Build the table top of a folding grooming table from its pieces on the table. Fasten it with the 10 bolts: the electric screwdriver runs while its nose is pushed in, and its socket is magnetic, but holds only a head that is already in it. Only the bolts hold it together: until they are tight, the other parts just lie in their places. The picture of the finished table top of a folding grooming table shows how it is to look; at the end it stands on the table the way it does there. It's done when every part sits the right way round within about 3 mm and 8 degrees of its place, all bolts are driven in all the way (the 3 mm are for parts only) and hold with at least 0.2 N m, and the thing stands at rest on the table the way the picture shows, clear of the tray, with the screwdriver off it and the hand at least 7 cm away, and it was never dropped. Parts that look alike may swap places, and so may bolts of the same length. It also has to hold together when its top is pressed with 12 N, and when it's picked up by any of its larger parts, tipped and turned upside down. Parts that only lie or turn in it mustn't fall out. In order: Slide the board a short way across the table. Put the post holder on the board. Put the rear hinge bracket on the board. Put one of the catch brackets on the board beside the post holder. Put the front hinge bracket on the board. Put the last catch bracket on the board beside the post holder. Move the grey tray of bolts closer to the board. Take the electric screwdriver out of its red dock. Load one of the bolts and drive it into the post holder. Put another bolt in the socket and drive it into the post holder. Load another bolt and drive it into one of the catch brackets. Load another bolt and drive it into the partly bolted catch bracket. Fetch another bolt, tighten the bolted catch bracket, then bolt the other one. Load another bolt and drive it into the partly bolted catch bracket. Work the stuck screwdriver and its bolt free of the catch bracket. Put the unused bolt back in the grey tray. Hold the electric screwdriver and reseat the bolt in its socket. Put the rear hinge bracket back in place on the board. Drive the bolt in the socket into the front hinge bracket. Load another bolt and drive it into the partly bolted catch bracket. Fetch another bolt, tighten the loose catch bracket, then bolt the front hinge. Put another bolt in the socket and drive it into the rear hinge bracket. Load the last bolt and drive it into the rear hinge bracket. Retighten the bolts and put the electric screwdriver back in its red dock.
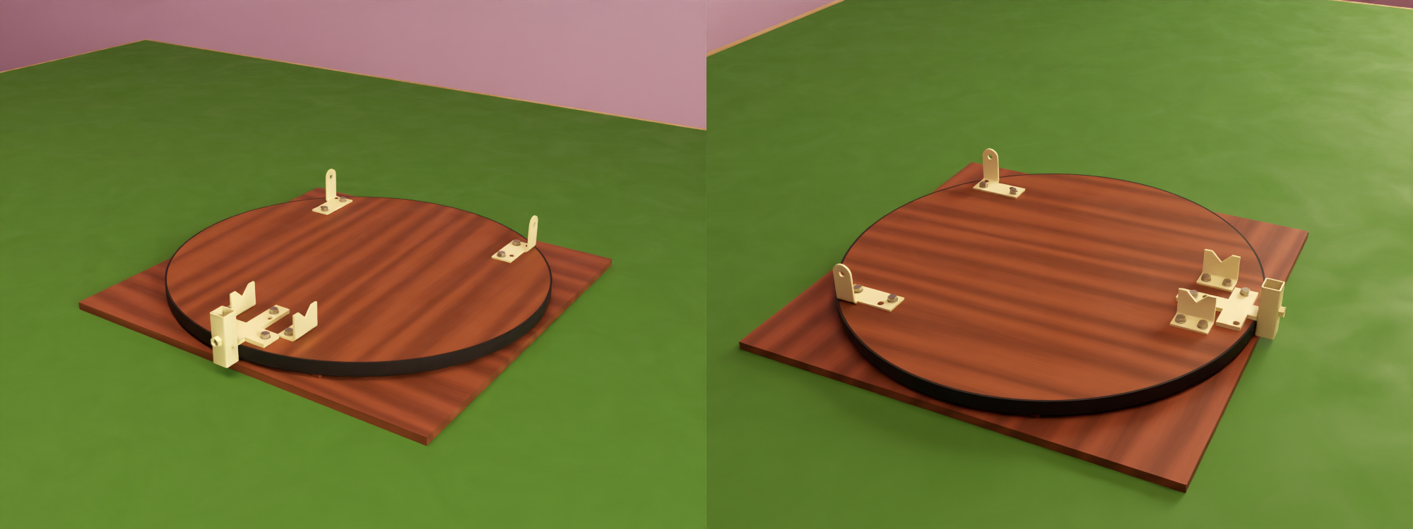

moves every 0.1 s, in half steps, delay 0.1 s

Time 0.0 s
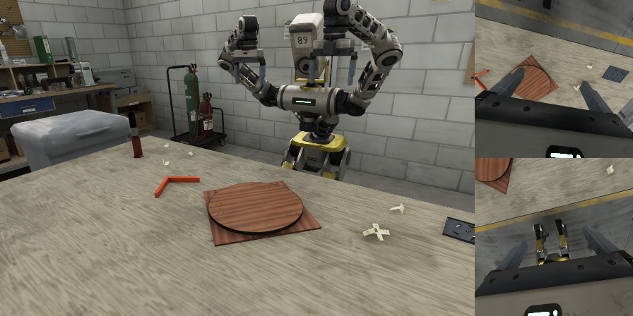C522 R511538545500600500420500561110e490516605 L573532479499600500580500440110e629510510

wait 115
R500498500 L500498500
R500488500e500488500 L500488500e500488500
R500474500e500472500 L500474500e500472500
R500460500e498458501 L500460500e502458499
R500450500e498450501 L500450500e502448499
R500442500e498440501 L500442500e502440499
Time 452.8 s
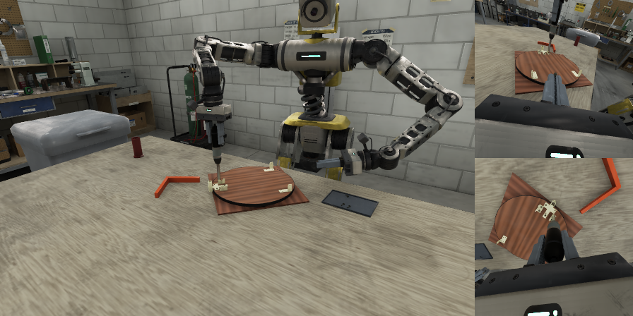C522 R479578480502600498413502550030e468503549 L563597469403515520520500598002e673555489

hold
hold
hold
hold
hold
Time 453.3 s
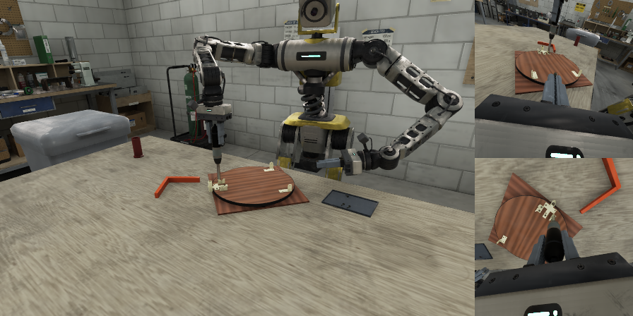C522 R479578480501600498413502550030e468503549 L563597469403515520520500598002e673555489

hold
hold
hold
R500504500
hold
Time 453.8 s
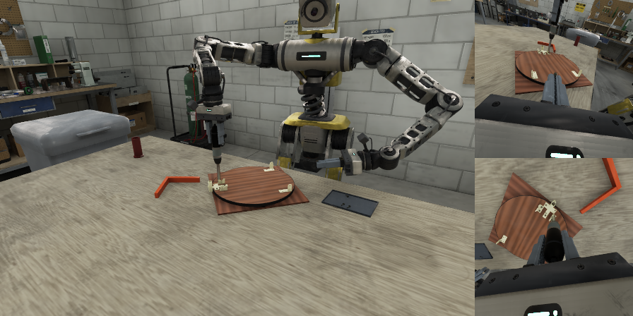C522 R479578480502600498413503550030e468503550 L563597469403515520520500598002e673555489

hold
hold
hold
hold
hold
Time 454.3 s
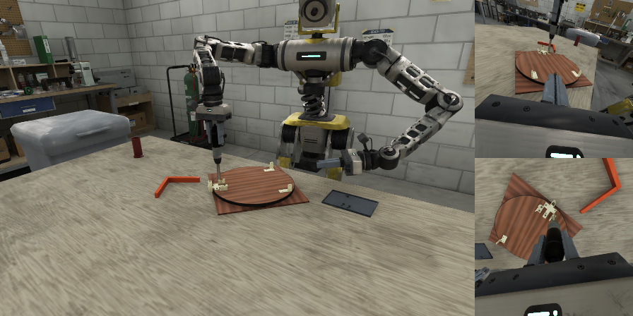C522 R479578480502600498413503550030e468503550 L563597469403515520520500598002e673555489

hold
hold
hold
hold
hold
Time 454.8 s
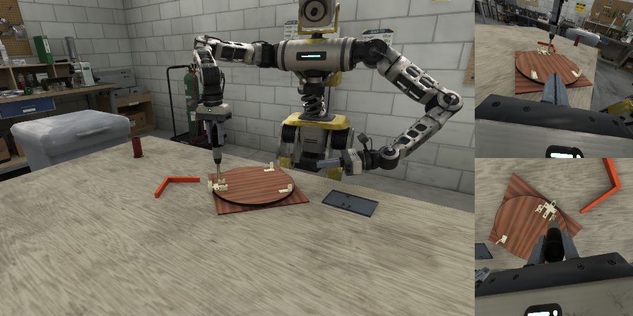C522 R479578480502600498413503550030e468503550 L563597469403515520520500598002e673555489

hold
R500504500
hold
hold
hold
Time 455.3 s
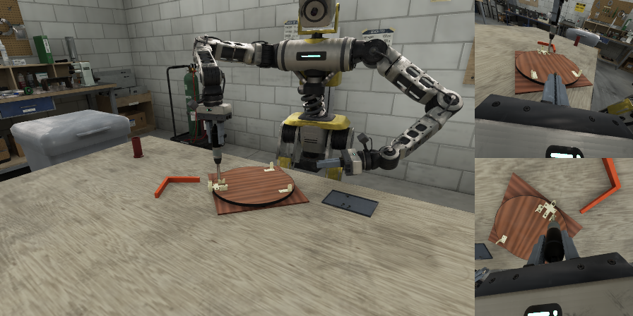C522 R479577480502600498413502550029e468503550 L563597469403515520520500598002e673555489

hold
hold
hold
hold
hold
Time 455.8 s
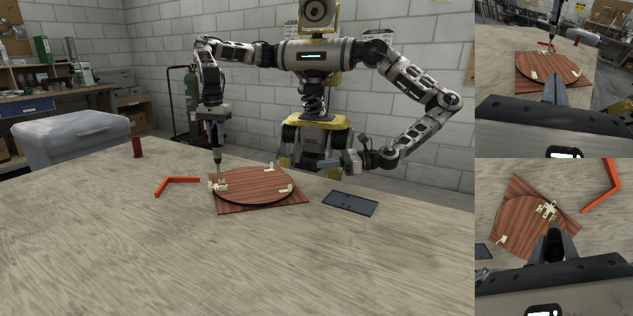C522 R479577480502600498413503550030e468503550 L563597469403515520520500598002e673555489

hold
hold
hold
hold
hold
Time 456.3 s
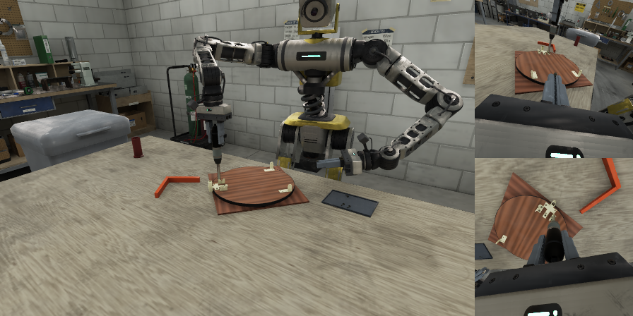C522 R479577480502600498413503550030e468503550 L563597469403515520520500598002e673555489

hold
hold
hold
hold
hold
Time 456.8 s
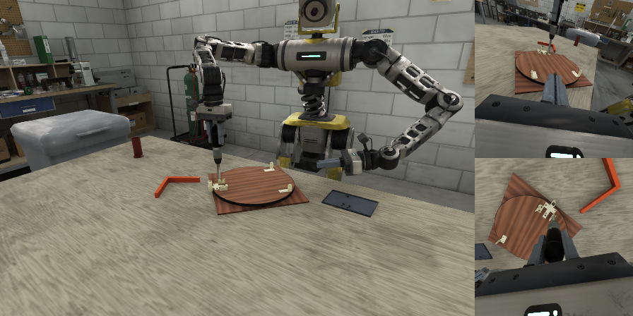C522 R479577480501600498413502550030e468503549 L563597469403515520520500598002e673555489

hold
hold
hold
hold
hold
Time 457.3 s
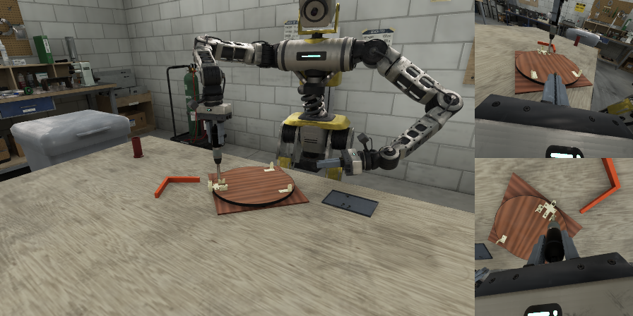C522 R479577480502600498413502550030e468503549 L563597469403515520520500598002e673555489

hold
hold
R500508500
R500506500504500502500
hold
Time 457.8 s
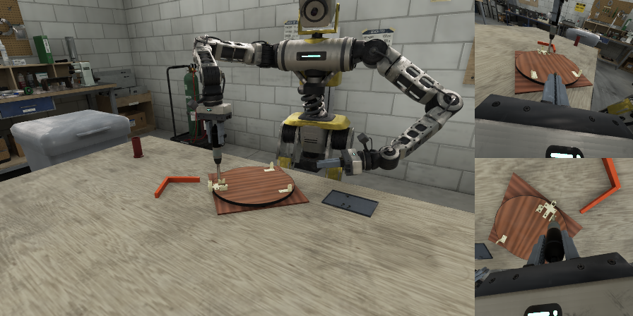C522 R479578480502600498413503550030e468503550 L563597469403515520520500598002e673555489

hold
hold
hold
hold
hold
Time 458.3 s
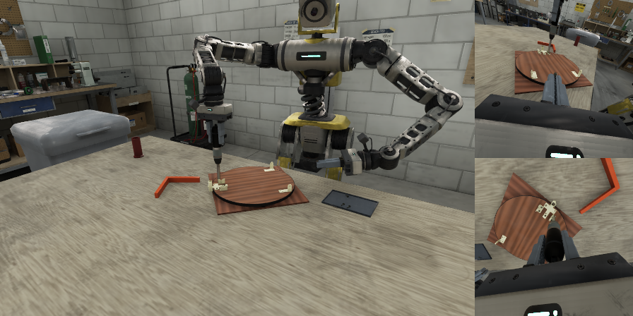C522 R479577480500600498413501549030e468503549 L563597469403515520520500598002e673555489

hold
hold
hold
hold
hold
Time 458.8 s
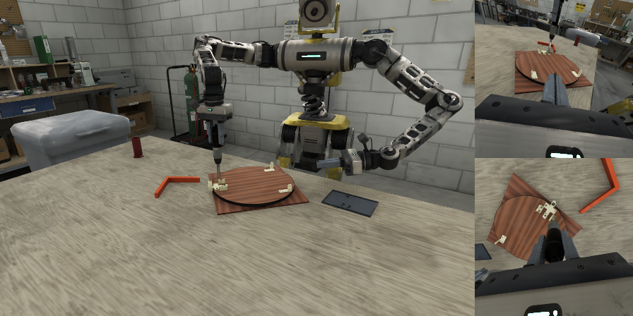C522 R479577480500600498413501549030e468503549 L563597469403515520520500598002e673555489

hold
hold
hold
hold
hold
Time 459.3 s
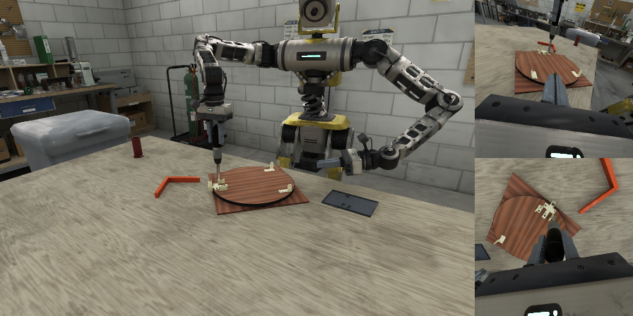C522 R479577480499600499413500549030e468503549 L564597469403515520520500598002e673555489

hold
hold
hold
hold
hold
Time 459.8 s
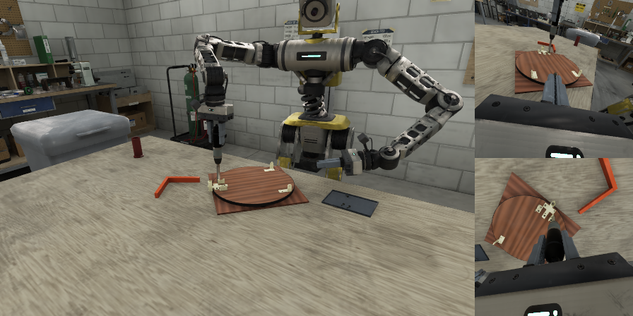C522 R480577480498600500413498549030e469502548 L564597469403515520520500598002e673555489

hold
hold
R498508501
R497506502
hold
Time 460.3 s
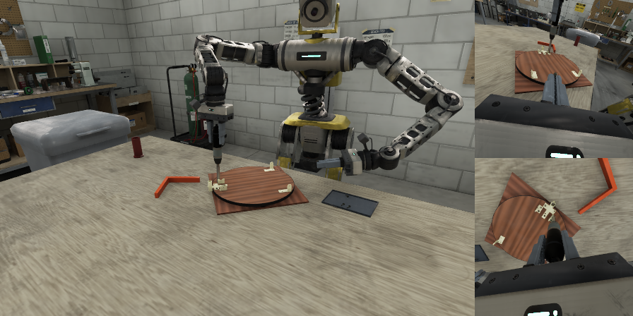C522 R480577480498600500413498549030e469502548 L564597469403515520520500598002e673555489

hold
hold
hold
hold
hold
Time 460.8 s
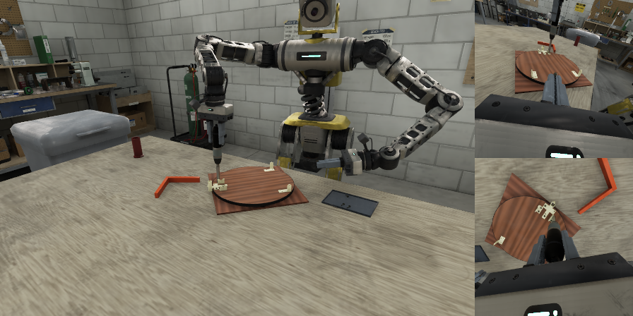C522 R479577480498600500413499549030e469502548 L564597469403515520520500598002e673555489

hold
hold
hold
hold
hold
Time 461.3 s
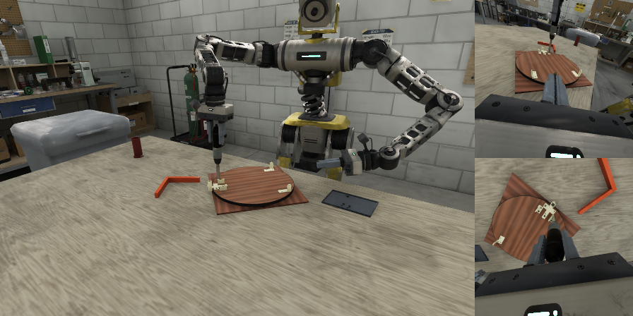C522 R479577479498600500412498548029e469502548 L564597469403515520520500598002e673555489

hold
hold
hold
hold
hold
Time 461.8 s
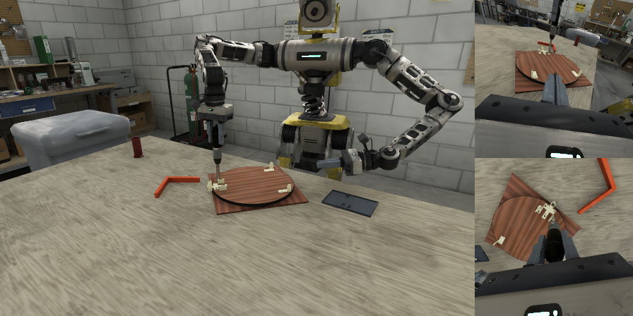C522 R479577479498600500413498549029e469502548 L564597469403515520520500598002e673555489

hold
hold
hold
hold
hold
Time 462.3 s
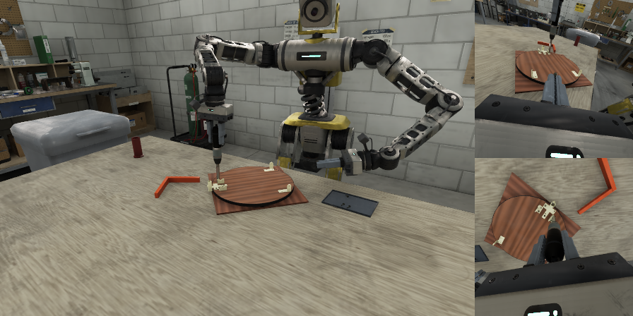C522 R479577479498600501413498549030e469502547 L564597469403515520520500598002e673555489

R500506503
R500504503495502494500
R500502503
R500500503494502492500
R501498502494500492500
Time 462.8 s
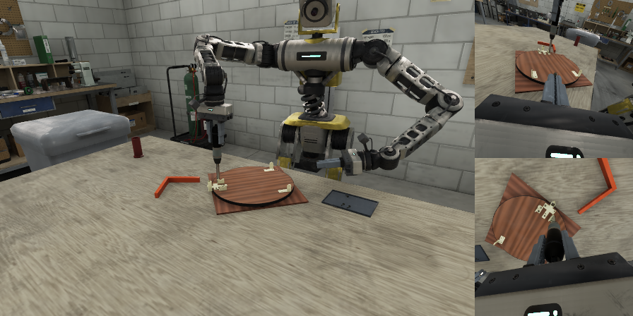C522 R479577480498600500413498549030e469502548 L563597469403515520520500598002e673555489

R501494502
R500490500
R502486499
R502480499
R502476499
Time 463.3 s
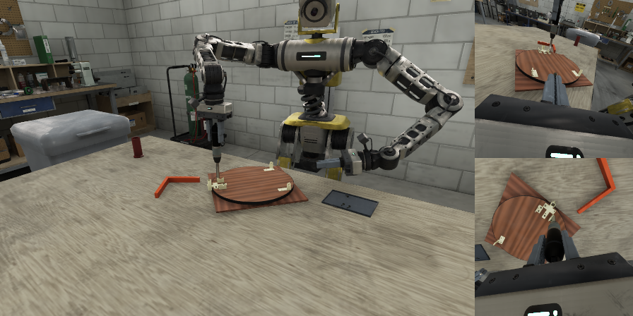C522 R479576480498600500413499549030e468502549 L563597469403515520520500598002e673555489

R503476498
R503478498 L500500500
R502480499
hold
hold
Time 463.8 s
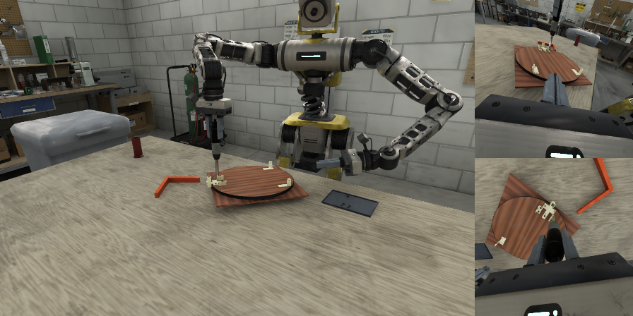C522 R478573480499600498413500549030e468500550 L563597469403515520520500598002e673555489

hold
hold
hold
R506494501
R504492502
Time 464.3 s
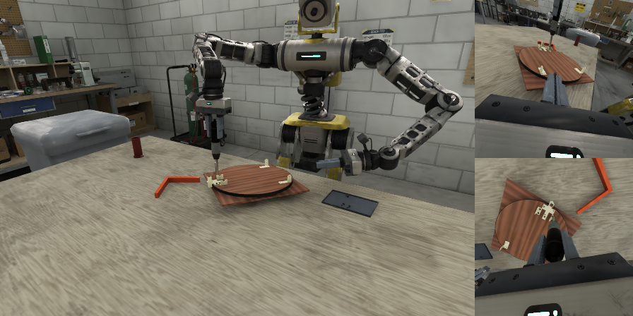C522 R478572480498600498413500549030e468500550 L563597469403515520520500598002e673555489

Re498496504
R503492500
hold
hold
hold
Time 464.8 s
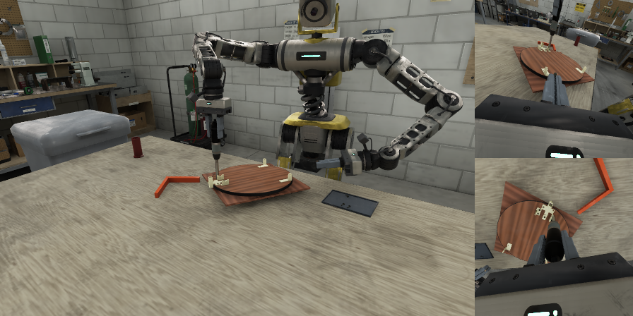C522 R479572480499600498413500549030e468500550 L563597469403515520520500598002e673555489

hold
hold
hold
hold
hold
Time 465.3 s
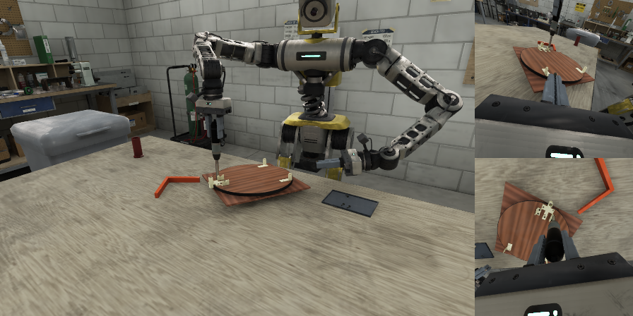C522 R479573480499600498413501549030e468500550 L563597469403515520520500598002e673555489

hold
hold
hold
hold
hold
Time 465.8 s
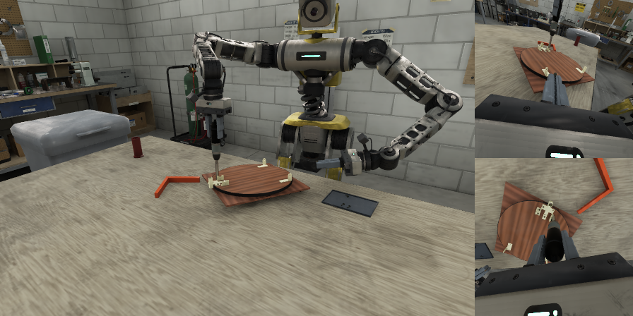C522 R479572480499600498413500549030e468500550 L563597469403515520520500598002e673555489

hold
hold
hold
hold
hold
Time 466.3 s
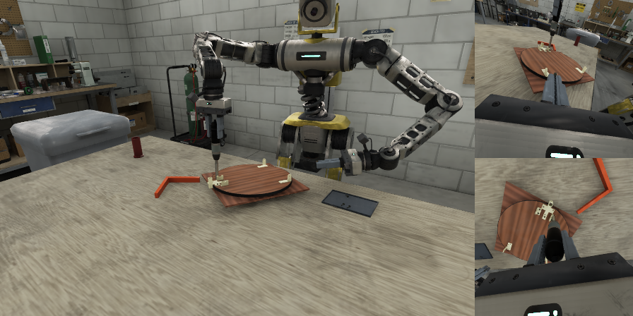C522 R479572480499600498413500549030e468500550 L563597469403515520520500598002e673555489

hold
hold
hold
hold
hold
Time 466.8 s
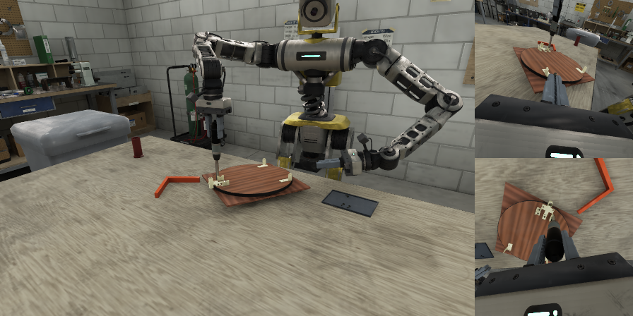C522 R479572480499600498413500549030e468500550 L563597469403515520520500598002e673555489

hold
hold
hold
hold
hold
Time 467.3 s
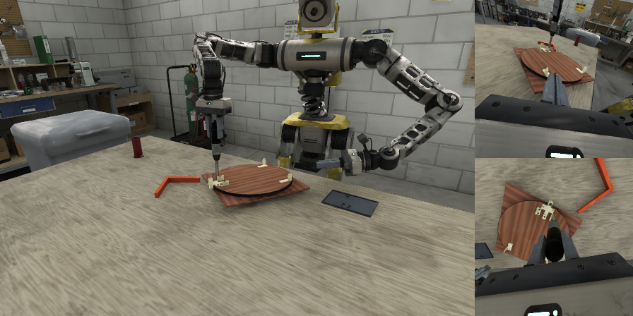C522 R479572480499600499413499550030e468500550 L563597469403515520520500598002e673555489

hold
hold
hold
hold
hold
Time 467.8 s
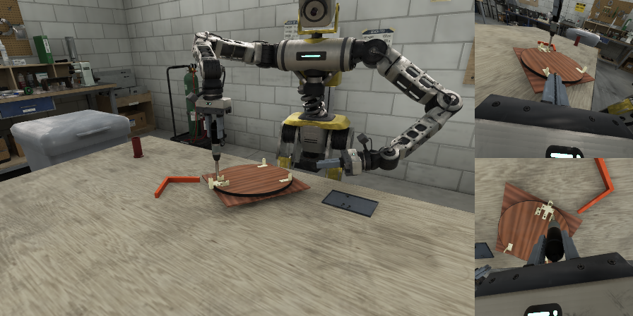C522 R479572480500600498413501549030e468500550 L563597469403515520520500598002e673555489

hold
hold
hold
hold
hold
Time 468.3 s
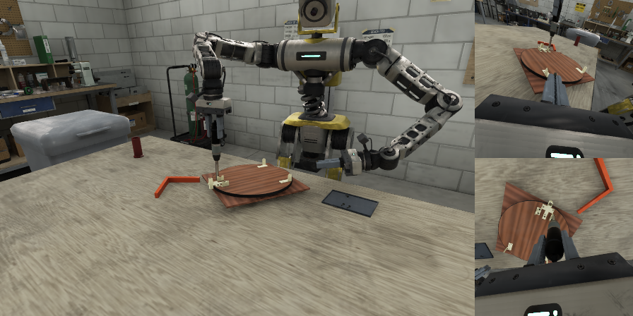C522 R478572480499600498413500550030e468500550 L563597469403515520520500598002e673555489

hold
hold
hold
hold
hold
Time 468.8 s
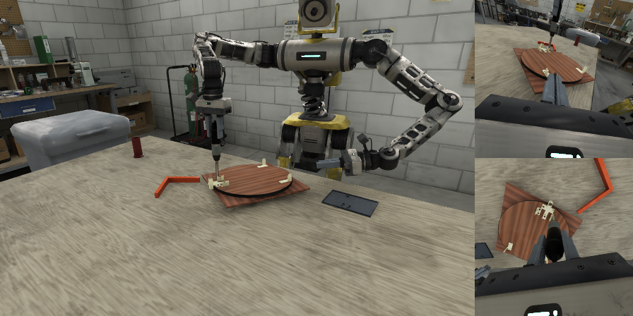C522 R479572480500600498413501549030e468500550 L563597469403515520520500598002e673555489

hold
hold
hold
hold
R503494500
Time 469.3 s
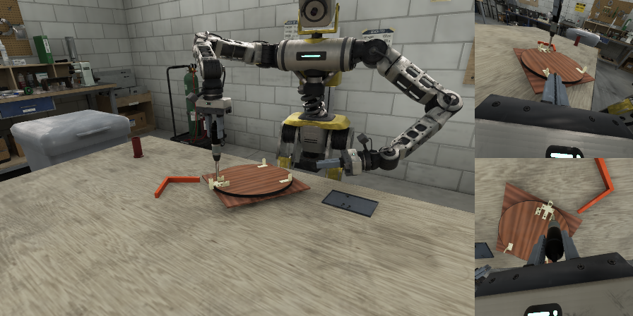C522 R479572480499600498413500550030e468500550 L563597469403515520520500598002e673555489

R501498502
R501504502
R503508500
R503510500
R502510503
